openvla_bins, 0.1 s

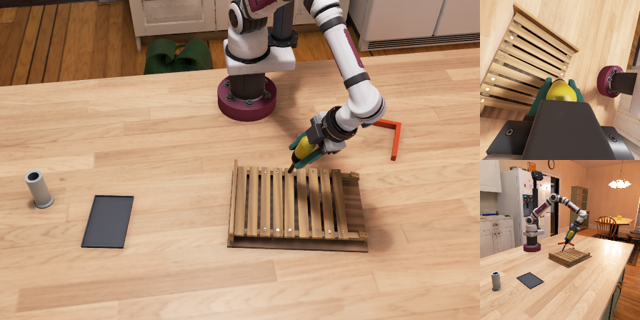R 129 -10 1155, -44 38 81, -26 -92 30, 34. Camera 995, 0 -68 -74

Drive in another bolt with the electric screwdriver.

128 125 127 126 129 127 77
